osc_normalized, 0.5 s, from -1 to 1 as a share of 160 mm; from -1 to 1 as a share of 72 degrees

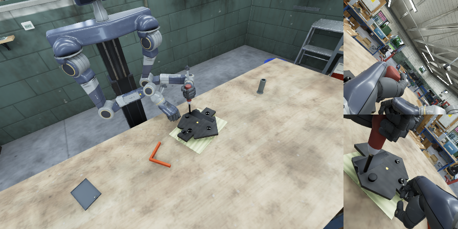R 346 149 113, 0 0 -100, 86 50 0, 0, tips 18 36 106, 18 59 108, 6 43 74, -10 40 66, -22 39 60. L 338 227 260, 27 -96 9, -95 -28 -14, 0, tips 36 -64 102, 20 -35 72, 6 -34 72, -9 -29 69, -20 -28 67. Base. Camera 1006 -148 829, -67 30 -68, 50 86 -12

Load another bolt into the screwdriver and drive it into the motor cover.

[0.000, 0.000, 0.000, 0.000, 0.000, 0.000, 1.00, 0.000, 0.000, 0.000, 0.000, 0.000, 0.000, 0.000, 0.000, 0.000, 0.000, 0.000, 0.000, 0.000, 0.000, 0.000, -0.001, 0.000, -0.007, 0.000, 0.000, 0.000, 1.00, 0.000, 0.000, 0.000, 0.000, 0.000, 0.000, 0.000, 0.000, 0.000, 0.000, 0.000, 0.000, 0.000, 0.000, 0.000, 0.000, 0.000, 0.000]
